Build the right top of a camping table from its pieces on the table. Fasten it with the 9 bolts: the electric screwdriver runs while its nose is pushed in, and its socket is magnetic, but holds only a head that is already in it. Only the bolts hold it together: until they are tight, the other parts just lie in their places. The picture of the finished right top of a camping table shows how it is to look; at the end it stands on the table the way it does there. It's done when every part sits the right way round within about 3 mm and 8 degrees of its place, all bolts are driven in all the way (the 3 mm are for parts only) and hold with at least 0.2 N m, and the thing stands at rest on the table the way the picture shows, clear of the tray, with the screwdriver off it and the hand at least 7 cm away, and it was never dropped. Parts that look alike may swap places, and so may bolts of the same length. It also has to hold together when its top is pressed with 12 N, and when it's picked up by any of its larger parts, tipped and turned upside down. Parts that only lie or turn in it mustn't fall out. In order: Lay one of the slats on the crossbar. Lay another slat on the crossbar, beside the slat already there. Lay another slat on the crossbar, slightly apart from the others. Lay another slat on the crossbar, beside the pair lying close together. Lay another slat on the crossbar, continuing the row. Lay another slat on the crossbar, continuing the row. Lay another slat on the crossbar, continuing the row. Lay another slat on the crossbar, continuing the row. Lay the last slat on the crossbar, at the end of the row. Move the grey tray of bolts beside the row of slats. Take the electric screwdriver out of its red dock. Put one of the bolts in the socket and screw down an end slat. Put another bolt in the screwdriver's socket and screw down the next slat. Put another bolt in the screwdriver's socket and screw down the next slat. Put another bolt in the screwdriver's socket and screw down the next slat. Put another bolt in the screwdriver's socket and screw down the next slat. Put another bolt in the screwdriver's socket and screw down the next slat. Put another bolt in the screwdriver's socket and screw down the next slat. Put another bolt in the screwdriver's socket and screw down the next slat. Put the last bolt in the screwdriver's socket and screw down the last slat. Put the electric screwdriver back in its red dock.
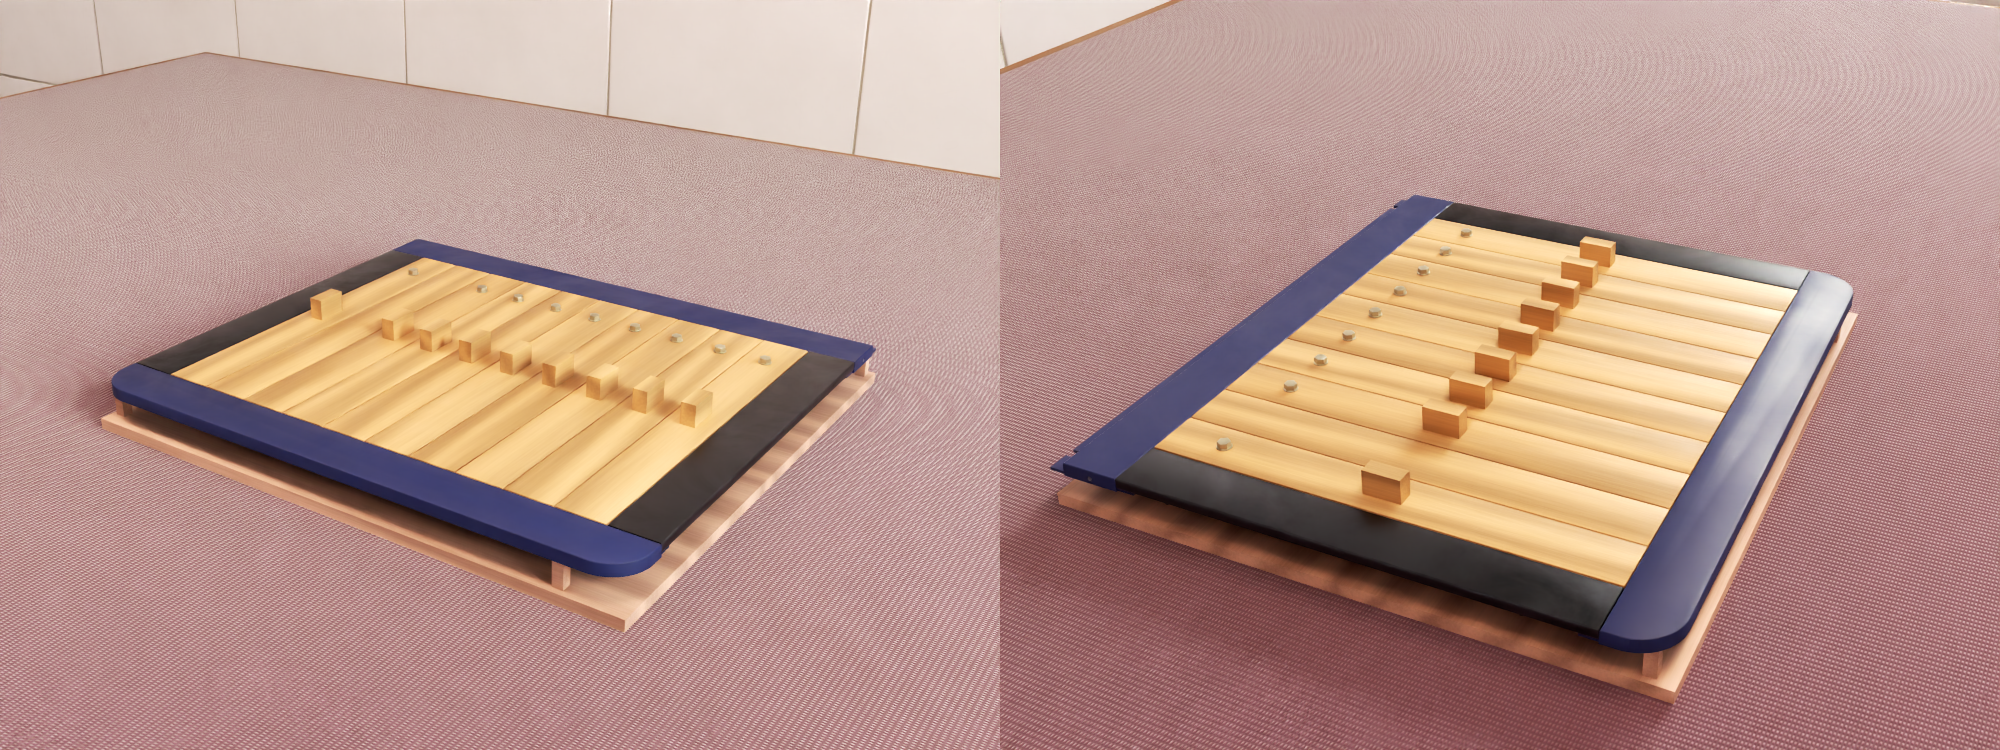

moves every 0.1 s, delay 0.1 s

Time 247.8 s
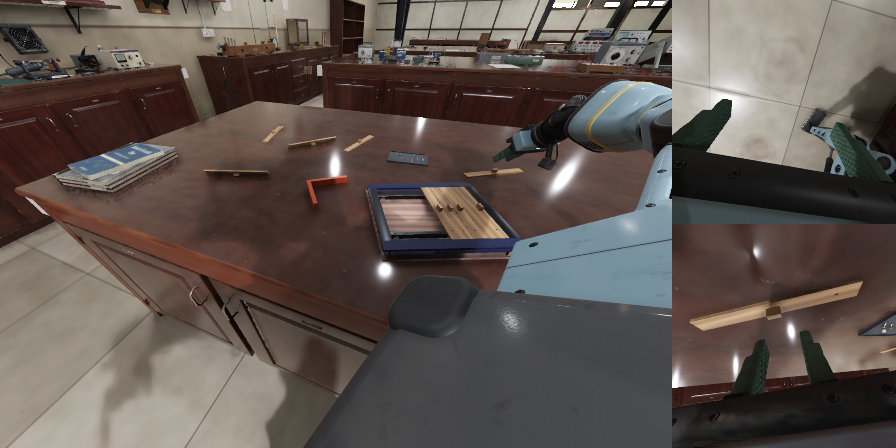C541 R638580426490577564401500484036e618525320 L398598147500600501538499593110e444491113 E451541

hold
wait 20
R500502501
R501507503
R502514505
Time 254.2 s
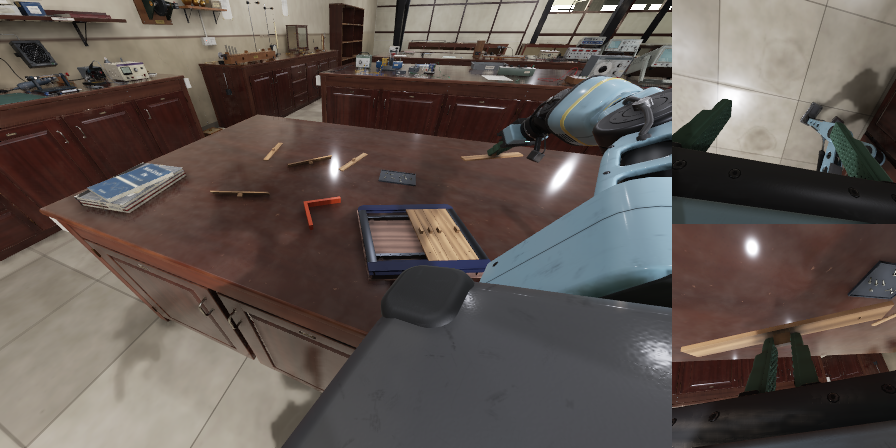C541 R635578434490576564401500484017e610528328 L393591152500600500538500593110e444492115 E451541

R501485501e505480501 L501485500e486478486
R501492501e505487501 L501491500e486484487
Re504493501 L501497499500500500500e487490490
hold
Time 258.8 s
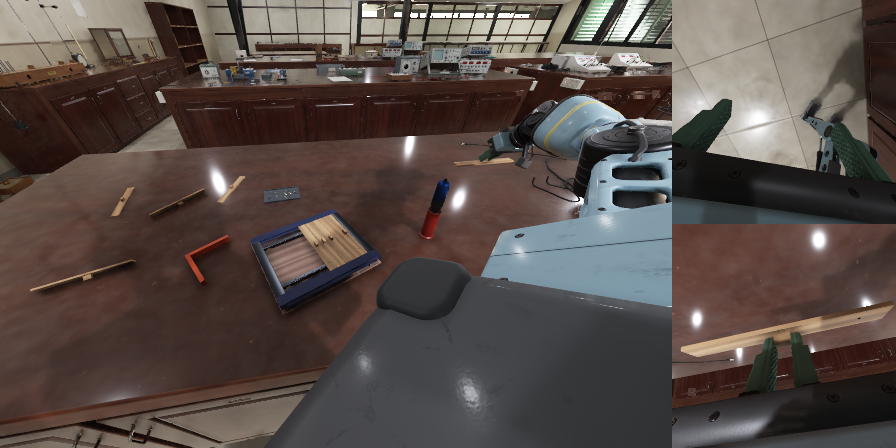C541 R632585437489576564401500484017e610539330 L390598154500600500538500593110e438498114 E451541

hold
hold
Re501505499
hold
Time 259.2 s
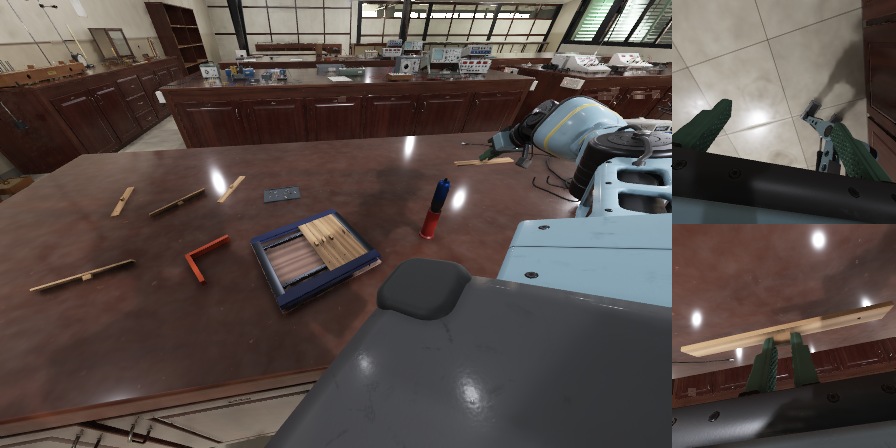C541 R632585437489576564401500484017e611540330 L390597154500600500538500593110e438497114 E451541

hold
Re501504500
hold
hold
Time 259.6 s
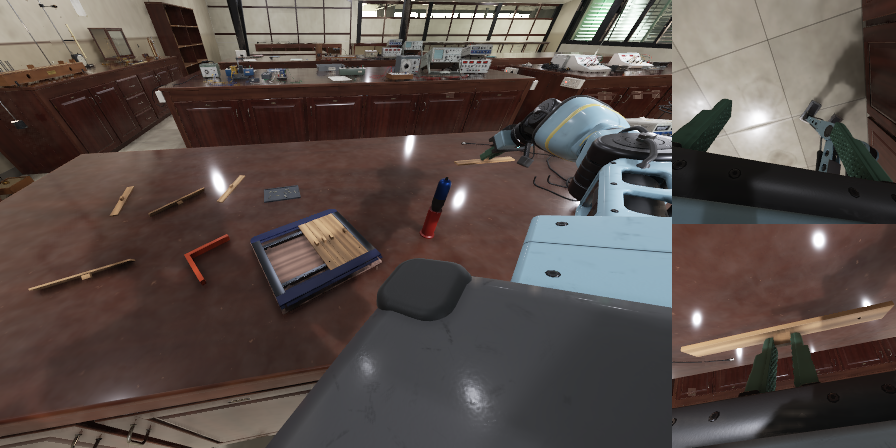C541 R632584436489576564401500484017e611541329 L390596154500600500538500593110e439497114 E451541

hold
hold
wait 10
R494499499500498500500
R485497499500495500500
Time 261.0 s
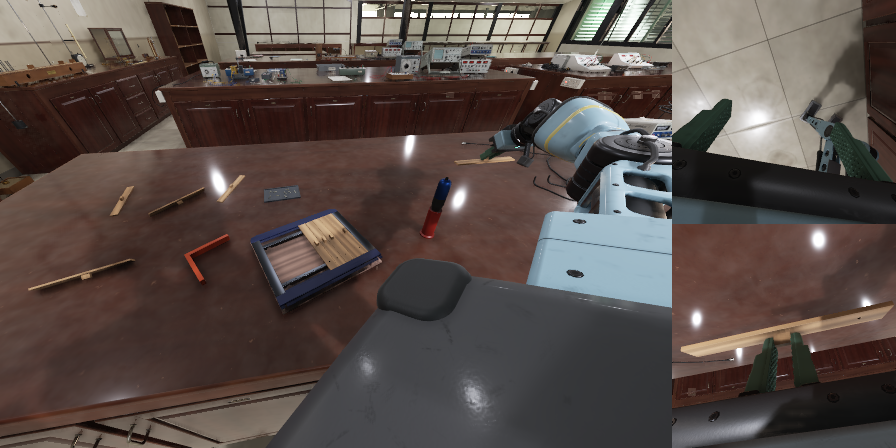C541 R632583437489576564401500484017e611542329 L390596154500600500538500593110e439497114 E451541

R472495498500490500500
R458492496500485500500
R450490495500482500500
R448490495500481500500
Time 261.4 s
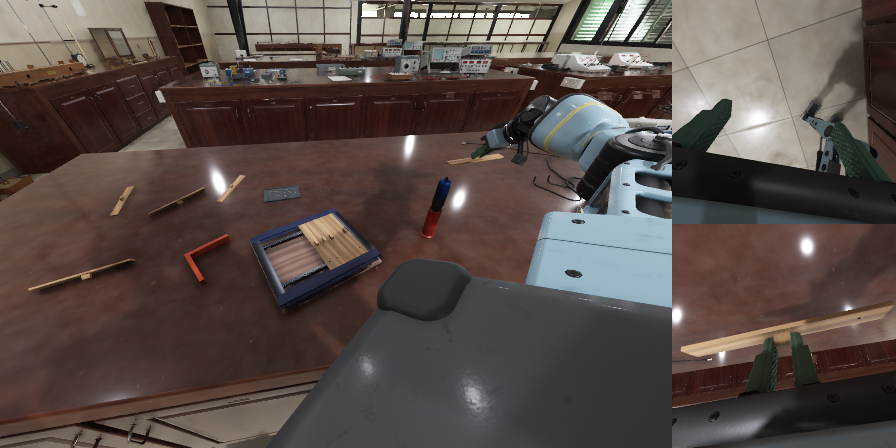C541 R620581436480576562405500470017e613540327 L390596154500600500538500593110e439497114 E451541

R447491496499480501500
R448491496499481501500
R449491495500482500500
R448491494500481500500
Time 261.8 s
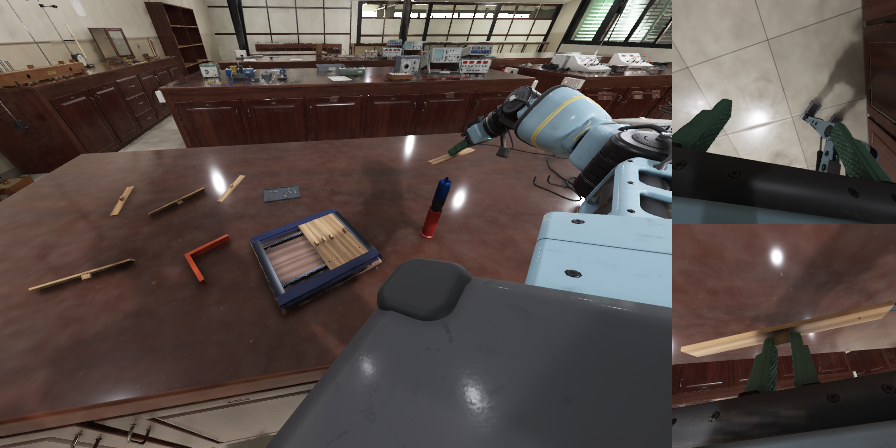C541 R598577434464577553417499444017e612540328 L390596154500600500538500593110e439497114 E451541

R448490493500481500500
R447490494500481500500
R447491493500481500500
R449492493500481501500
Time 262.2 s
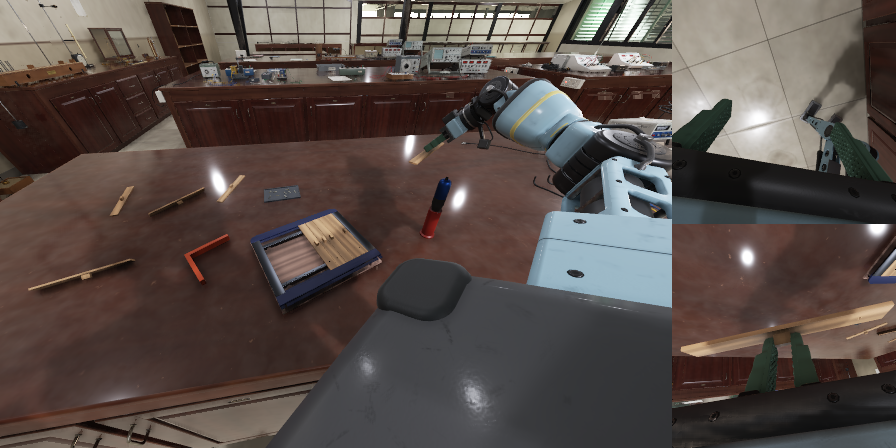C541 R575573431450577541437500423017e607542333 L390596154500600500538500593110e439497114 E451541

R451496489499482501500
R454503484499483500500
R459511478500484500500
R463518474500486500500
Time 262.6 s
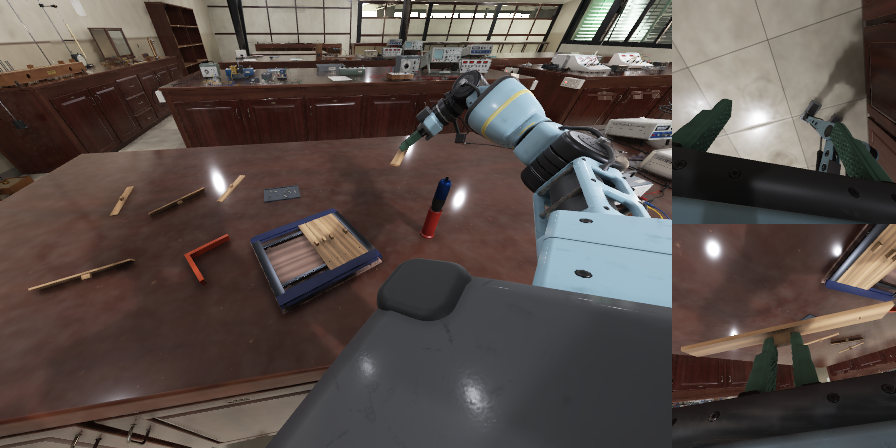C541 R553572427441577525460499408017e600545339 L390596154500600500538500593110e439497114 E451541

R465521472500487500500
R464523471500486500500
R463523470500486500500
R461524470499486500500
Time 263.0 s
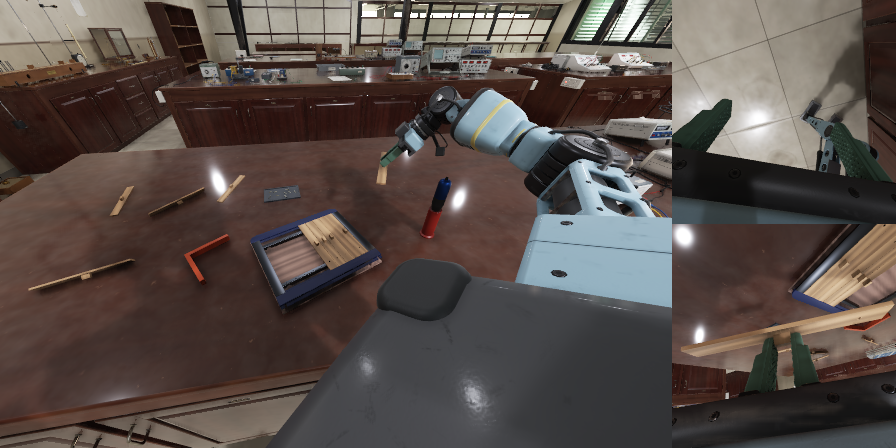C541 R537580415437577512480500402017e601546338 L390596154500600500538500593110e439497114 E451541

R461523470499486500500
R462523470500486500500
R462523470500486500500e489505507
R462522471500486501500
